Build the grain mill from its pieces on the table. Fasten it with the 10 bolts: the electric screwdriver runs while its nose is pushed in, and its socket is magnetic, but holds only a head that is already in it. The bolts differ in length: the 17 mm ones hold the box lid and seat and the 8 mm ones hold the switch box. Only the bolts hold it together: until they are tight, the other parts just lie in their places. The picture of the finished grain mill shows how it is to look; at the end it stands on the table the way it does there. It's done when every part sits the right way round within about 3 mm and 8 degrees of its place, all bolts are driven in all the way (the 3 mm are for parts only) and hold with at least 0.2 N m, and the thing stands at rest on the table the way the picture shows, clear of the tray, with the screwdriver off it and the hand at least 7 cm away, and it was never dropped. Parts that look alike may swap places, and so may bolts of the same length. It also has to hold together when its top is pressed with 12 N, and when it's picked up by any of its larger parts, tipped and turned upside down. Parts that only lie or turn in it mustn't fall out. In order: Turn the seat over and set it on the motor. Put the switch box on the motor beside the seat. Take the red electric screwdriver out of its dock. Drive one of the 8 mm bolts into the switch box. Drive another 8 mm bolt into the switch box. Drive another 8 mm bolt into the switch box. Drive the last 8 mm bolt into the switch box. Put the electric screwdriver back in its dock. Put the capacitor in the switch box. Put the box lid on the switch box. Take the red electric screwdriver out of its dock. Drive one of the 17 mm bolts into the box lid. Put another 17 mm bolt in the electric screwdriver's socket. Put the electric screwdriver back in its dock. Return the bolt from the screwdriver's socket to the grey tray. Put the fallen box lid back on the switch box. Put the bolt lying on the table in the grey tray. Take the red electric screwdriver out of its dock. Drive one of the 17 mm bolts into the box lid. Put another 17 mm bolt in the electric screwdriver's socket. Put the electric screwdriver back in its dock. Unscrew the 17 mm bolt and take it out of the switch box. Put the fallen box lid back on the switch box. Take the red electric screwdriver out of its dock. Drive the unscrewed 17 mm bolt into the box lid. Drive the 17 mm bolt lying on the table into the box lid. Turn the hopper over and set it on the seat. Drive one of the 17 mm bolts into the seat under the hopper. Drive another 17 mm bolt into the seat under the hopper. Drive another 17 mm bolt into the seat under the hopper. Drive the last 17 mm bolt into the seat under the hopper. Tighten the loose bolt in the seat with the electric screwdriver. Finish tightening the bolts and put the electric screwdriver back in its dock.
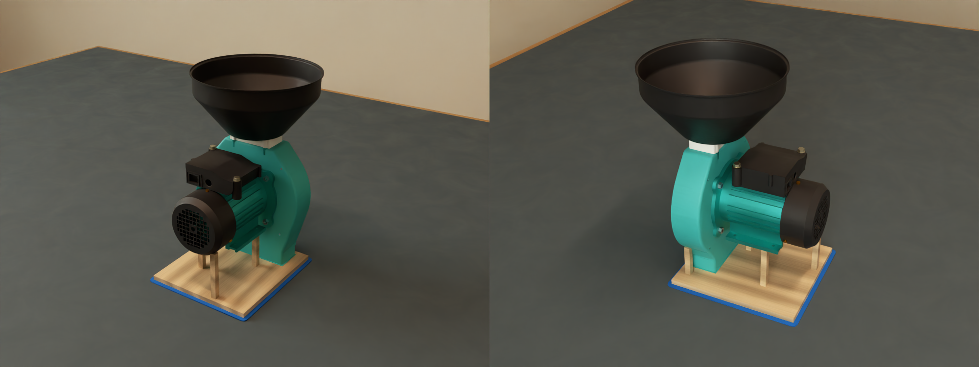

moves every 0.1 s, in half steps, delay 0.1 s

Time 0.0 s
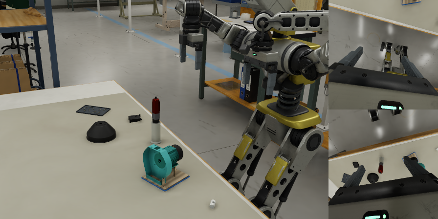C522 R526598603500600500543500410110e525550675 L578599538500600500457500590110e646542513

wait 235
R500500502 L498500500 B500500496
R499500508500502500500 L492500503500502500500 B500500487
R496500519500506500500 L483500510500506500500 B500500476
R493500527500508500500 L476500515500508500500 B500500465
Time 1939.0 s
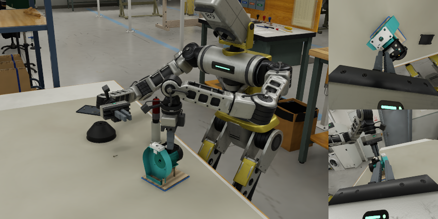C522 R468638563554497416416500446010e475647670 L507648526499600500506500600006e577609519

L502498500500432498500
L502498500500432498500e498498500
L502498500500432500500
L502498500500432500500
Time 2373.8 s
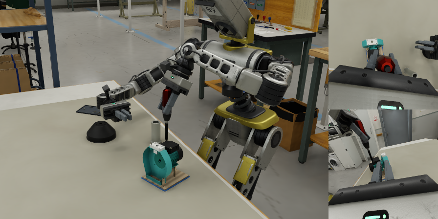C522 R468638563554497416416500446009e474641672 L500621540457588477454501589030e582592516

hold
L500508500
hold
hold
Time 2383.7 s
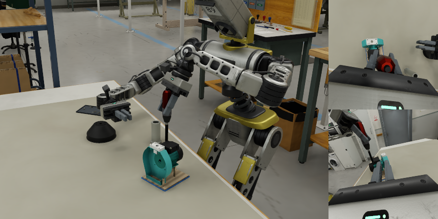C522 R468638563554497416416500446009e474641672 L500622540457588477454501589030e582593516

L500496500
L500488500
L500482500
L500474500
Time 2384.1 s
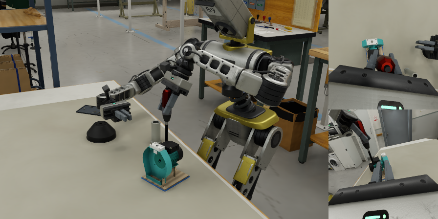C522 R468638563554497416416500446009e474641672 L500621540458588477454501589030e582593516

L500478500
L500486500
hold
hold
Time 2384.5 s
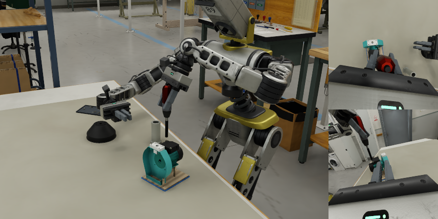C522 R468638563554497416416500446009e474641672 L500617540458588477454501589030e582591517

hold
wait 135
L500496500
L500494500
L502492498
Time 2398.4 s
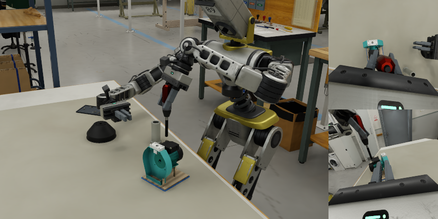C522 R468638563554497416416500446009e474641672 L500617540458588477454501589030e582590517

L503492488
L505492477e515494494
L508494469
L509498459
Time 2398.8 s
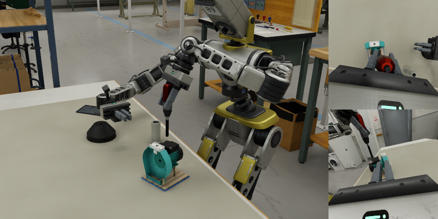C522 R468638563554497416416500446009e474640672 L500615537458588477454500589030e583590516

L509502455
L509502455
L508504463
L507508473
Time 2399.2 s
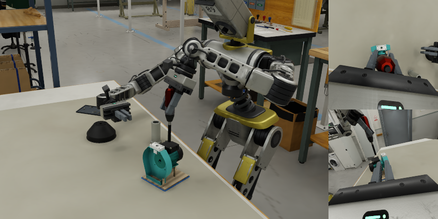C522 R468638563554497416416500446009e474640672 L503616526458588478454500589030e589591514

L504508483
L501504492
hold
hold
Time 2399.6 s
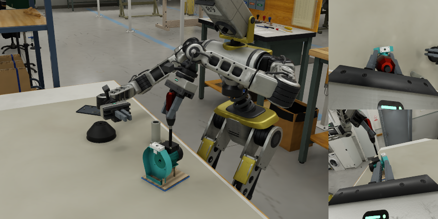C522 R468638563554497416416500446009e474640672 L503618524458588477454501589030e591592514

hold
hold
hold
hold
hold
hold
hold
L502500500
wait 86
L500500502
L500502502
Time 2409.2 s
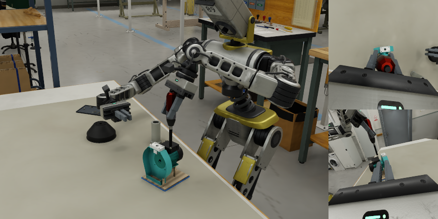C522 R468638563554497416416500446009e474640672 L503618524458588477454501589030e591593513

L500506502
L500508502
L500506500
L500504500
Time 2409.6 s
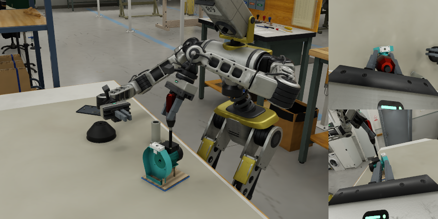C522 R468638563554497416416500446009e474640672 L503619524458588477454501589030e591593513

L500504500
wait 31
L500502500
L500498500
hold
L502496500
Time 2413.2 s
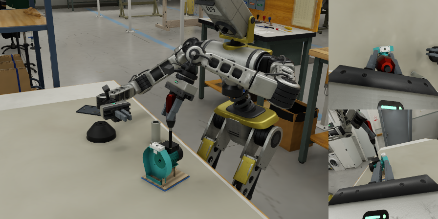C522 R468638563554497416416500446009e474640672 L503619524458588477454501589030e591593513

L502498500
L502500500
L500502500
L500502500
L500502500
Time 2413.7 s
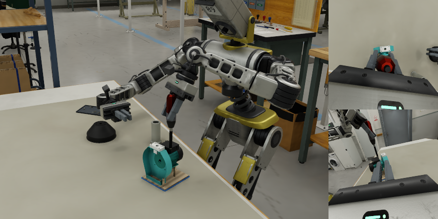C522 R468638563554497416416500446009e474640672 L503620524458588477454501589030e591594513

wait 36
L500500500
L500504500
L500506500
L500512500
L500514500
L500512500
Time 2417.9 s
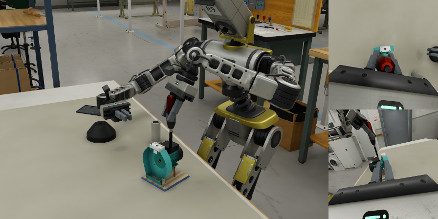C522 R468638563554497416416500446009e474640672 L503621524458588477454501589030e591594513

L498512500
hold
hold
hold
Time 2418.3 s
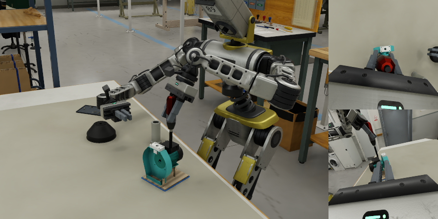C522 R468638563554497416416500446009e474640672 L503621524458588477453501589030e591594513

hold
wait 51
L500508500
L500502500
L500494500
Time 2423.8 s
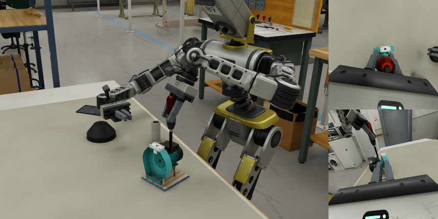C522 R468638563554497416416500446009e474640672 L503620524458588477454501589030e591594513

L500488500
L500482500
L500474500
L500480500e500484502
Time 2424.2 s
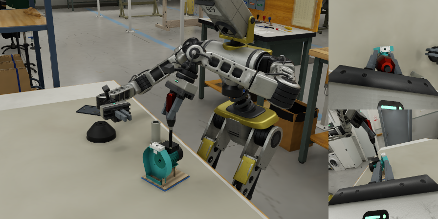C522 R468638563554497416416500446009e474640672 L503617524458588477454501589030e591593514

L500488500
L500492500
hold
hold
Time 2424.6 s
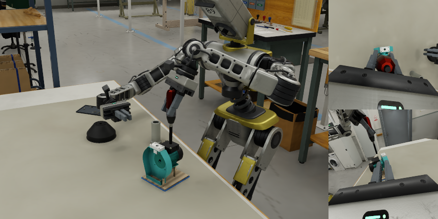C522 R468638563554497416416500446009e474641672 L503615524458588477454501589030e591591514

hold
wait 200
R500492500 L500490500
R500476500e500478500 L500476500e502478500
R500460500e502458500 L500458502e502458500
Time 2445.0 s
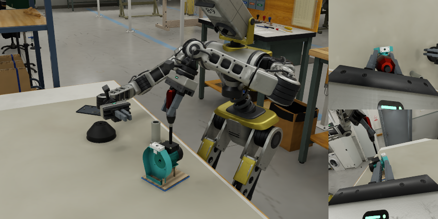C522 R468636563554497416416500446009e473639672 L503614524458588477454501589030e591589514

R500450502e502446500 L502448502e502448500
R500448500e502442500 L502446500e502446500
R500446500e504440500 L500444500e502444498
R500450500e506444497 L500446500e502448498
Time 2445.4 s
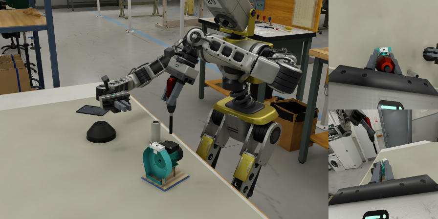C522 R468625563554497416416500446009e473628672 L503603524458588477454501589030e591577514

R500458502e510454497 L500458500e500458498
R500474500e510468497 L500472500
R500490500
hold
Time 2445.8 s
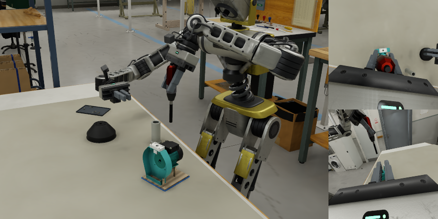C522 R468617563554497416416500446009e474621672 L503595524458588477454501589030e591570514

hold
hold
hold
hold
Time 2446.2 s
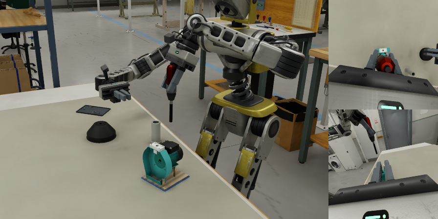C522 R468617563554497416416500446009e473621672 L503595524458588477454501589030e591570514

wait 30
R500500500500500502500 L502498500
R496504502499502506500 L509500495
R493506505498504514508 L519502490
R485512510499506528500 L536506478
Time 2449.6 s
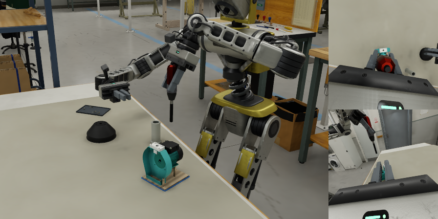C522 R467618563553498415415497447010e473621673 L504595523458588477454501589030e593570513

R476516515499508540508 L551510468
R470522518500510550500 L564516460
R466526520501508556508 L571518455
R466528522501506558500 L575516451
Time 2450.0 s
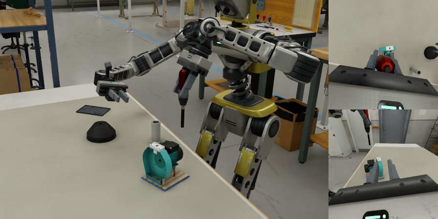C522 R461622567546515412418469452033e472617678 L516599515458588477454501589030e608574511

R464532522501504558508 L575516451
R465534524505500558500 L575518451
R465536524507498558508 L573518451
R465536524507496558500 L575516453
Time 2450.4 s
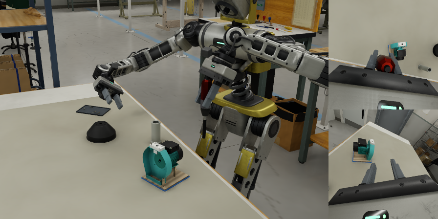C522 R453629572533535412439437452049e471614683 L533603504458588477454500589030e627578513

R465536524509494557507e494478519 L573516455
R465536524511492557500 L566514458
R465538524513490555508 L556512463
R465540526516488554500 L539508475
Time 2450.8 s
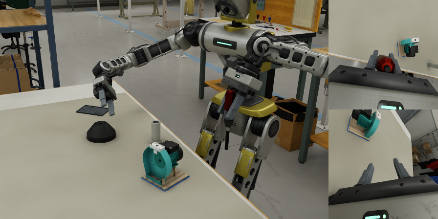C522 R446638577518552417475421444064e470610686 L548606494458588477454500589030e641579518

R463538527518486554508 L524504485
R463538527520484552500 L511500493
R463540527520482552510
R463540529522480550500
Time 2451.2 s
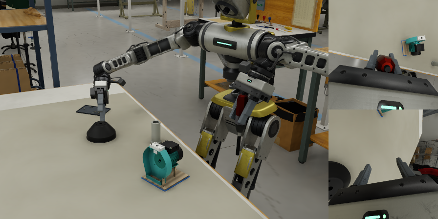C522 R438645582505566425510425434072e469608687 L553607491458588478454500589030e644579519

R463540529526478547500
R463542527527478545500
R465546526529478545500
R465546528531476543500
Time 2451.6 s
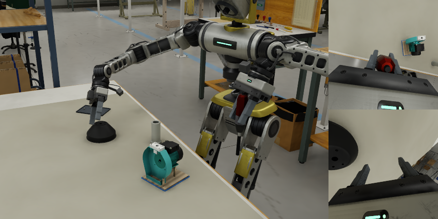C522 R429656589487579441549453427082e468607686 L553608491458588477454501589030e644579519

R465544528531474541500
R467544526530476535500
R473540523528480529500e496496484
R480528516520484520500
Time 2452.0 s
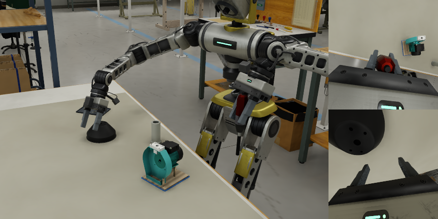C522 R422666595473586457572488432082e468607683 L553607491458588477454501589030e644578519

R489514509514490512500
R496508504
hold
R500500500500500500500
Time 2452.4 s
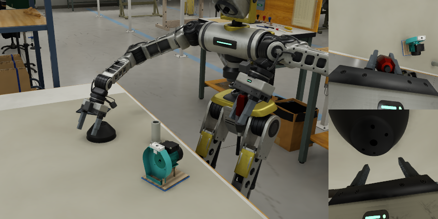C522 R419669597468587462577500436082e468607682 L553608491458588477454501589030e644578519

hold
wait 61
R500504500
R500512500
R502522500
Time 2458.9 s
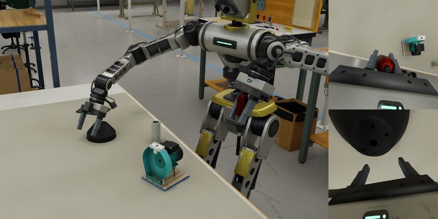C522 R419670597468587462577500436082e468607681 L553607491458588477454501589030e644578519

R502530500
R502532502
R502530504
R507522505
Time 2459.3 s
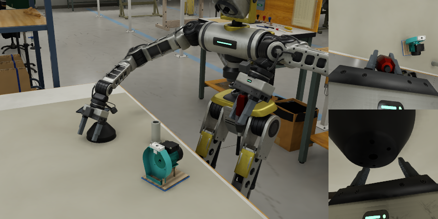C522 R420676597468587462577500436082e468610680 L553607491458588477454501589030e644578519

R509514509
R512506515
R516500518
R519500526
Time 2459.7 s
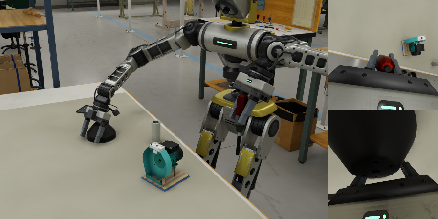C522 R423678600468587462577500436082e470610684 L553607491458588477454501589030e644578519

R526500531
R533502540
R536504546500500500497
R538504548502500500509
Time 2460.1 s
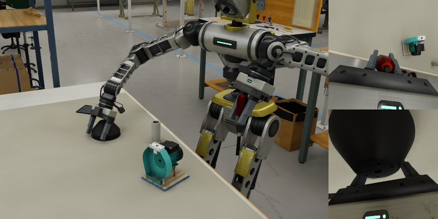C522 R429678607467586461577500436080e471608693 L553608491458588477454500589030e644578519

R538504550
R538504550
R540504548500500498500
R540502546
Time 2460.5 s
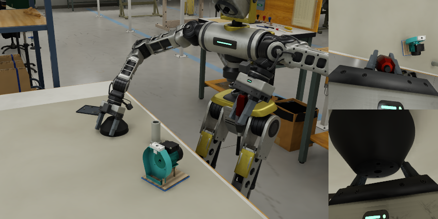C522 R436678616467587462577501436082e473605700 L553608491458588477454500589030e644578519

R540504548
R538504548
R540504548
R540504548
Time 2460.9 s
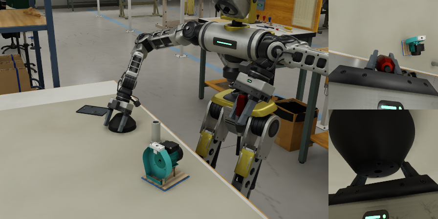C522 R445677627467586462577501436082e477597711 L553608491458588477454500589030e644578519

R540504548
R538502548
R538502548
R538502548
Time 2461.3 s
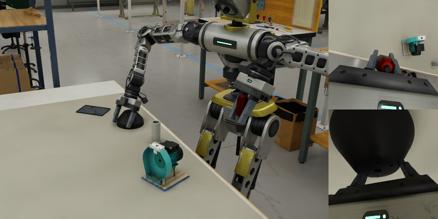C522 R453677637468586462577501436082e480589717 L553608491458588477454501589030e644578519

R540504548
R540504548
R540504548
R540504548
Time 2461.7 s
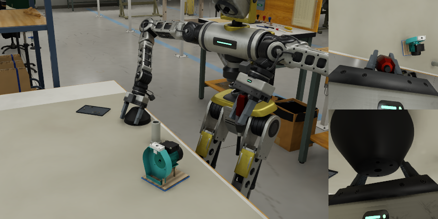C522 R461677647468586462577501436082e482580720 L553608491458588477454500589030e644578519

R538504546
R533504540
R526504533
R521504526
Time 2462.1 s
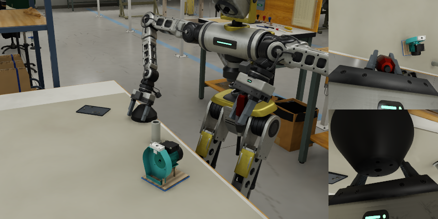C522 R468677655468586462577501436082e484574722 L553608491458588477454501589030e644578519

R519504522
R516502518
R512502515
R508502513
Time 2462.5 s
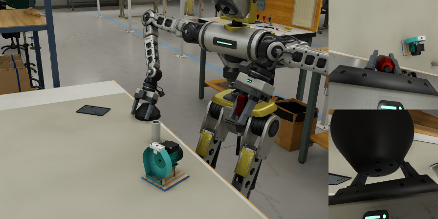C522 R472677659468587462577500436082e485572722 L553608491458588477454501589030e644578519

R505502507
hold
hold
hold
hold
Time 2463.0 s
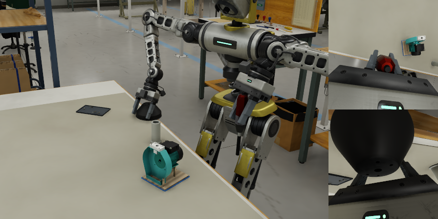C522 R472677659468587462577501436082e485571722 L553608491458588477454501589030e644578519

hold
hold
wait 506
Re495498495
hold
